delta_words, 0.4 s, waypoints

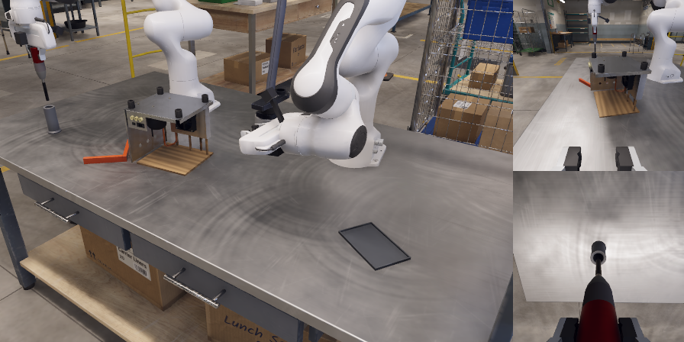R -735 370 1487, -1 100 1, 82 1 -58, 34. L -12 436 1000, -80 16 58, 58 0 81, 30. Camera 1408, 0 48 88, 100 0 0

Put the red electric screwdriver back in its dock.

R down 17 close 34 L right 0 tipaway 0
